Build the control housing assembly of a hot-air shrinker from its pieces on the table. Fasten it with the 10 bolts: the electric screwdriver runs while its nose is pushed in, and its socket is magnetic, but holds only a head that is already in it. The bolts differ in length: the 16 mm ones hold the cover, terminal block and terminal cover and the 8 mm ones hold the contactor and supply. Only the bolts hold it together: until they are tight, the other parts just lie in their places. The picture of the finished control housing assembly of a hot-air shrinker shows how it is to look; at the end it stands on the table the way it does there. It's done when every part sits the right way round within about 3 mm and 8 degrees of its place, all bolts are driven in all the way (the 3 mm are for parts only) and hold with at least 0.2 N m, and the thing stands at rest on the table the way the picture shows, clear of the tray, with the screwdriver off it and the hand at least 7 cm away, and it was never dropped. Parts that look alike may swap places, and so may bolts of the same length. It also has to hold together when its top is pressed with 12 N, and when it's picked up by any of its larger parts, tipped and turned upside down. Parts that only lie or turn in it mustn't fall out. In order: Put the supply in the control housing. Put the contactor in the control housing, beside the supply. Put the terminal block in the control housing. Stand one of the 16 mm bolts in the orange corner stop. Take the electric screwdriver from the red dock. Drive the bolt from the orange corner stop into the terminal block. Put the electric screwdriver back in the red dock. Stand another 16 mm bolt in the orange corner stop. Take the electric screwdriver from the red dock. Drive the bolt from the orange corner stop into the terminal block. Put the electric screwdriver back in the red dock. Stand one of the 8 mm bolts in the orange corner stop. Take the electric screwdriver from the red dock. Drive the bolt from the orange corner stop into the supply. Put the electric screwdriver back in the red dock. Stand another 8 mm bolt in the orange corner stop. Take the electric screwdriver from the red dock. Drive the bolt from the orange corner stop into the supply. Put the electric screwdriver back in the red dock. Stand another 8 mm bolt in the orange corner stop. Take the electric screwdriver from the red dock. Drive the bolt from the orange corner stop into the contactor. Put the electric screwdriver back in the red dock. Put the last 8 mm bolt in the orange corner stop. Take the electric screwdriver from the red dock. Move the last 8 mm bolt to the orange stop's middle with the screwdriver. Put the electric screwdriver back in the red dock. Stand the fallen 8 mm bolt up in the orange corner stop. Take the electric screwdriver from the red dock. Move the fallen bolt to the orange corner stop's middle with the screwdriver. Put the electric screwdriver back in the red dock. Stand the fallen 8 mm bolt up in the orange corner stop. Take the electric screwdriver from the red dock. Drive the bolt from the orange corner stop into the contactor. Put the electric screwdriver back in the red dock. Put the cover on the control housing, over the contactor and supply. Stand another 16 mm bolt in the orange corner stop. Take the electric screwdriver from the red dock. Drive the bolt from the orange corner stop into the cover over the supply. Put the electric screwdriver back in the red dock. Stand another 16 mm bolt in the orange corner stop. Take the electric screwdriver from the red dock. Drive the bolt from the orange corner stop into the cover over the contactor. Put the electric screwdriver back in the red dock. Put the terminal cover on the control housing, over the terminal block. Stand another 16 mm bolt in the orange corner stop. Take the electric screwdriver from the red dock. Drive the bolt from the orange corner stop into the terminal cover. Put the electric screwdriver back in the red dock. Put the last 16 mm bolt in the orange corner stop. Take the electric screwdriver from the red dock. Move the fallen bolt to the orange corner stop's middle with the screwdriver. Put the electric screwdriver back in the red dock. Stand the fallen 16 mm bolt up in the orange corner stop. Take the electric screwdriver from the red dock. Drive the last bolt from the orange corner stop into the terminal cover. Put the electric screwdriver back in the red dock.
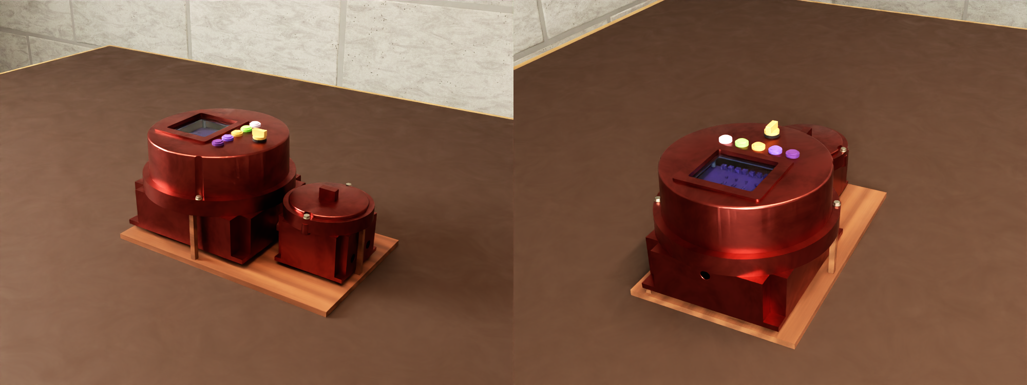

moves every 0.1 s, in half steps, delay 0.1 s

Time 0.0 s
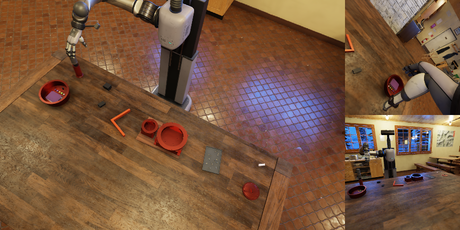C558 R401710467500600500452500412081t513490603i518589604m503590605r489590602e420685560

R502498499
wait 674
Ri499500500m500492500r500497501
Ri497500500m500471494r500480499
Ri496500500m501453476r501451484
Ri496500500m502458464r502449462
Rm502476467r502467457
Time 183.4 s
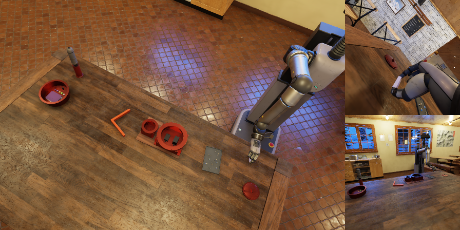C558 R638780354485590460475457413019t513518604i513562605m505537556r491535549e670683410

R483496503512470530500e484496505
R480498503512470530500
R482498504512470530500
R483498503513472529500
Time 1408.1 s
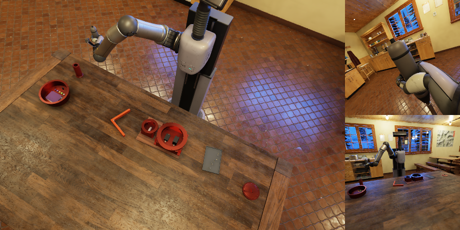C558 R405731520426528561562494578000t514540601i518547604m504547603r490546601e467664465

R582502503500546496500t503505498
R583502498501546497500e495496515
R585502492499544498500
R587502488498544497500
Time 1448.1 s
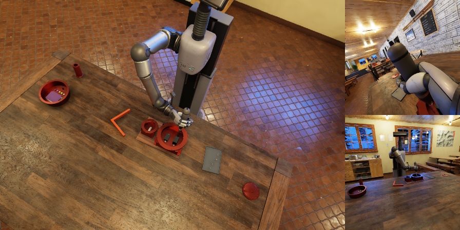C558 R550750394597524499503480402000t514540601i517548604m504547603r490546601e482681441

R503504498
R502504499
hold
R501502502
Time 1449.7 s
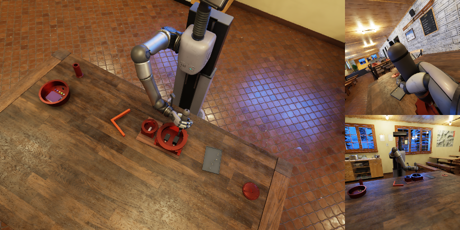C558 R550751393597524499503481402000t514540601i517548604m504547603r490546601e482683440

R494494487511500495500
R494494483513500494500
R493494481513500494500
R493496481516500495500
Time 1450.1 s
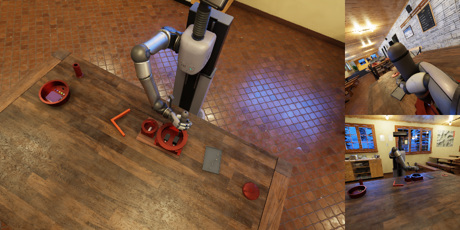C558 R549751391598521500503487401000t514540601i517548604m504547603r490546601e482682440

R493496481516500495500
R494498483514500496500
R496498486510500496500
hold
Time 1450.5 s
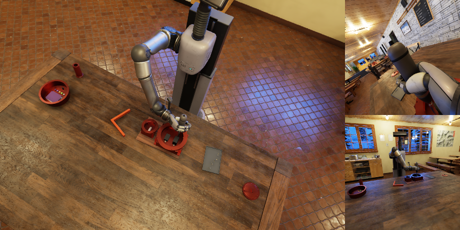C558 R547750387599517502503497400000t514540601i517548604m504547603r490546601e482682440

hold
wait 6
Rt502508497i500493497
Rt503516491i500488494m500497499r500498499
R503502501t504522487i500485493m500495498
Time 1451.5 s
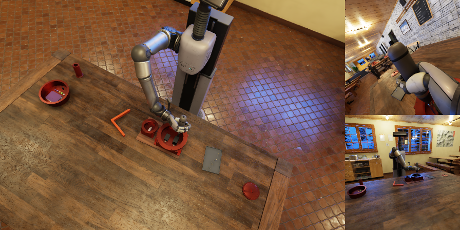C558 R547750387599517502503498400000t514540601i517548604m504547603r490546601e482682440

R503504501r500498499
Rt504518489i499484492
Rt504517490i497483492r500499500
R500504500
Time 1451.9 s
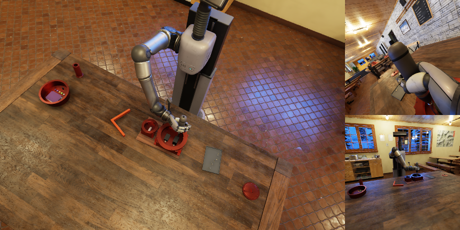C558 R547750387599517502503498400000t513544599i517548604m504544602r490544600e482682440

hold
Rr500499500
hold
R502504499r500498500
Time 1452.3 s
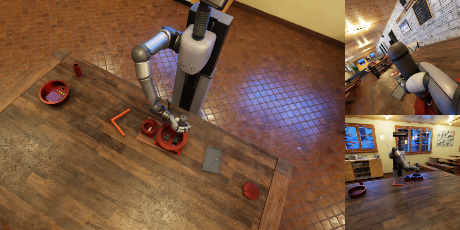C558 R547750387599517502503498400000t514544599i518547604m504543602r490544601e482682440

hold
hold
R501504502i498482491r501498499
Rt504516491
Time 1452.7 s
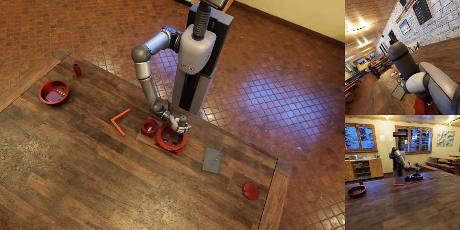C558 R547750387599517502503498400000t514544599i518547604m504543602r490543601e483683440

hold
R500504500r500499500
hold
R502506499t505516491
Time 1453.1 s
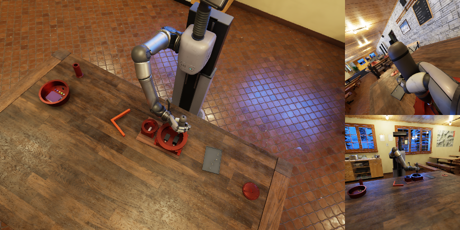C558 R547751387599517502503498400000t514544599i518547604m504543602r490543601e482683440

hold
hold
hold
hold
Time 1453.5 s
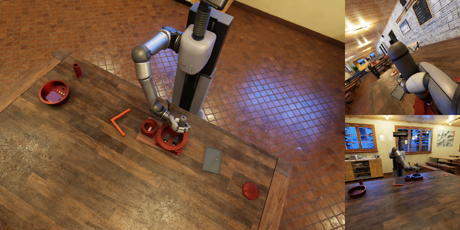C558 R547751386599517502503498400000t514544599i518547604m504543602r490543601e483683439

R501504502
hold
hold
hold
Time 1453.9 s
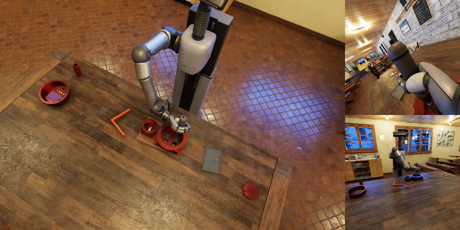C558 R547751387599517502503498400000t514544599i518547604m504543602r490543601e483683440

R500506500
hold
hold
R503504501
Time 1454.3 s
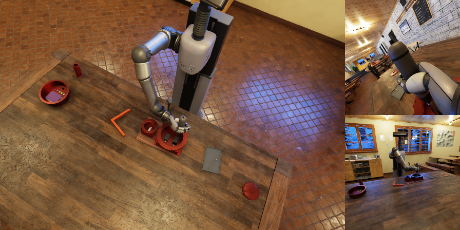C558 R547751387599517502503498400000t514544599i518547604m504543602r490543601e482683439

hold
hold
R501504502i499481490
hold
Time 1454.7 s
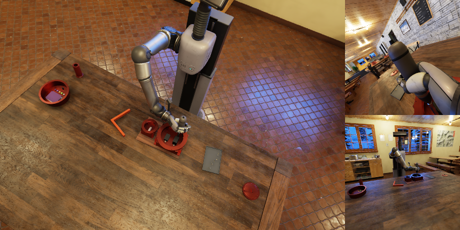C558 R547751387599517502503498400000t514544599i518547604m504543602r490543601e483683439

R501506502
hold
hold
hold
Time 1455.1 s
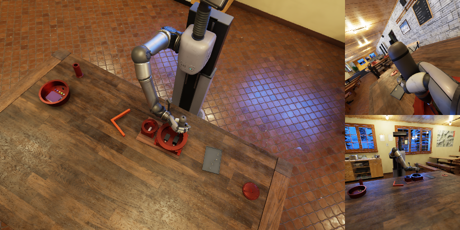C558 R547751387599517502503498400000t514544599i516548604m504543602r490543601e482684439

hold
hold
Rt506515492
R501504502
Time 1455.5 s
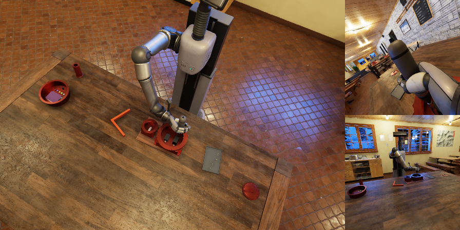C558 R547752387599517503503498400000t513544599i516548604m504543602r490543601e482684439

R501506502
hold
hold
hold
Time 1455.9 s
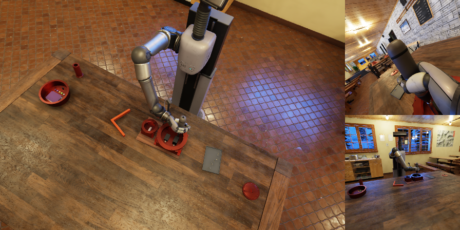C558 R547752387599517503503498400000t514544600i516548604m504543602r490543601e482684439

R503502501
hold
hold
Re350642588
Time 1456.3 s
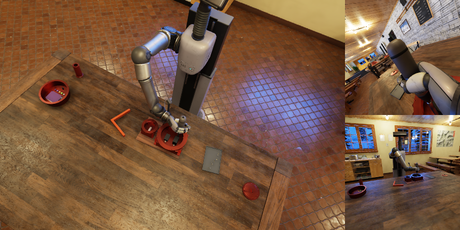C558 R547752387599517503503498400000t514543600i516548604m504543602r490543601e482684439

hold
hold
hold
hold
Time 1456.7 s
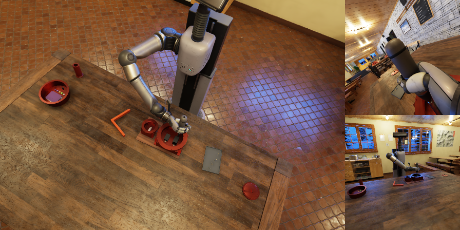C558 R547752387599516503503498400000t514543600i516548604m504543602r490544601e465701450

hold
hold
hold
hold
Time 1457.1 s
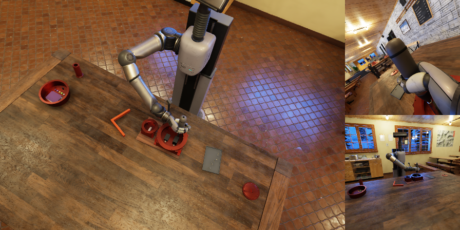C558 R547752387599516502503498400000t514543600i516548604m504543602r490543601e464702451

hold
Ri500480490
hold
Rt505515492
hold
hold
hold
hold
hold
hold
hold
hold
hold
hold
Rt505514493
hold
Ri498480489
Rt506515492
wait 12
Rt506514493
hold
R500502500500502500500
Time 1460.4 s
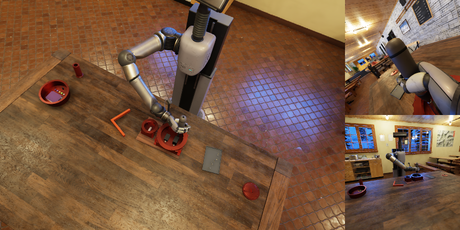C558 R547752387599516502503498400000t514543600i518547604m504543602r490543601e464702451

R502502499500504500500
R502504499
R502504499500506500500
R501504497500506500500
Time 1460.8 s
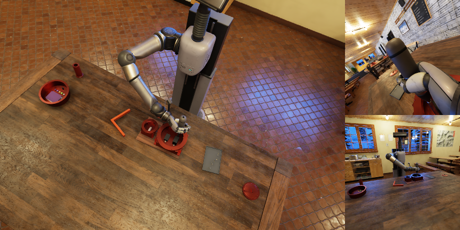C558 R547753386599516501501498400000t514543600i518547604m504543602r490543601e464703451

R501504497502506499500
R502504499502506499500
R503498501500500500500i498479489
R501498502498498501500
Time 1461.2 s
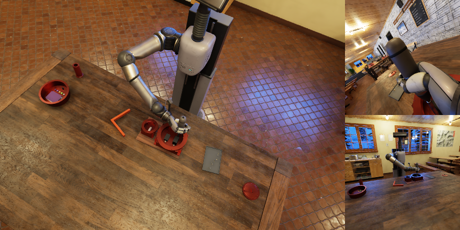C558 R547753386599517498498498400000t514543600i518547604m504543602r490543601e463704452

hold
hold
hold
hold
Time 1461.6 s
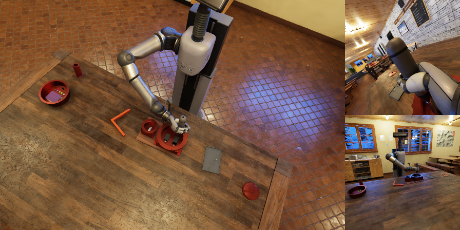C558 R547753386598517499499498400000t514543600i518547604m504543602r490543601e463703452

hold
hold
R503498501
R503492501
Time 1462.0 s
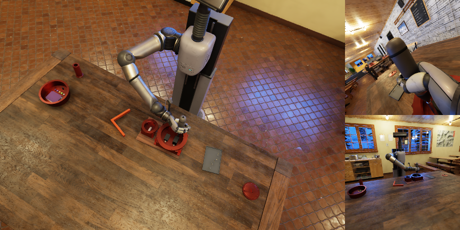C558 R547753386598517499499498400000t514543600i518547604m504543602r490543601e463703452

R503488501
R503484501
R503474501
R503464505
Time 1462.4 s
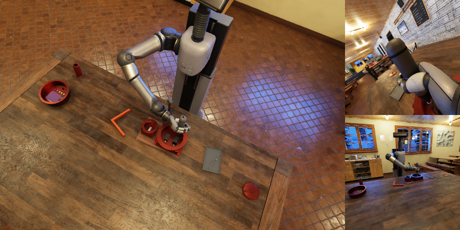C558 R547751386599516499499498400000t514543600i518547604m504543602r490543601e463703452

R503458505i499479488
R503446505
R503440501
R503444501t507515492
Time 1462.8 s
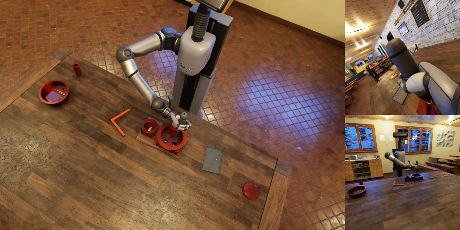C558 R547744387599516499499498400000t514543600i517547604m504543602r490543601e461699454

R503460501
hold
hold
hold
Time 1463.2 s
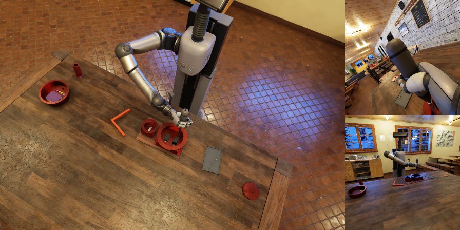C558 R547737387599516499499498400000t514543600i517547604m504543602r490543601e461694456

hold
hold
hold
hold
hold
hold
hold
hold
hold
Rt508514493
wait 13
Rr499500500
hold
hold
Rr500499500
hold
hold
Rt507514493
hold
hold
hold
hold
hold
hold
hold
hold
hold
hold
hold
Rr501498500
hold
Rr501499500
hold
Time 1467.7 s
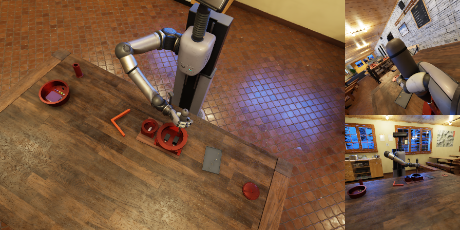C558 R547737387599516499499498400000t514543600i517547604m504542602r490543602e461694456

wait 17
Rt506513494r500498499
hold
hold
Rt507514493m500499500
hold
hold
hold
Ri500478487m500499499
hold
hold
hold
hold
hold
hold
R502496503t507513494i499480489
R502494511501496502500t505509496i500483491m500501500r499500500
R501492521501490502500t505507498i499485493m500502501
R496490540501482502500t504506498i499487494m500503501
R493486556501474502500t504505498r500501500
